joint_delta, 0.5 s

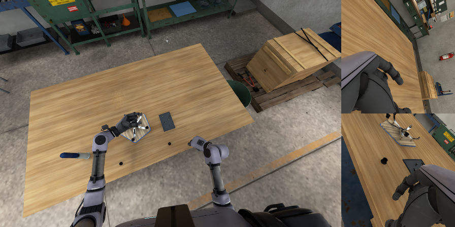R joints -28 -3 120 28 -69 -56, 271 -177 62, 0 0 -100, 64 77 0, 21, tips 15 21 125, 23 71 126, 5 44 74, -11 40 66, -27 38 60. L joints -7 20 109 84 -55 45, 451 149 247, 0 -100 0, -91 0 42, 27, tips 14 -18 124, 23 -75 126, 5 -44 74, -11 -40 66, -27 -38 59. Torso joints 563. Base. Camera 215 -7 890, 36 -4 -93, -12 -99 0

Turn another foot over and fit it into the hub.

R499499500499500499501t500500500i500500500m500500500r500500500l500500500 L500500499502500500501t500500500i500500500m500500500r500500500l500500500 B538558570
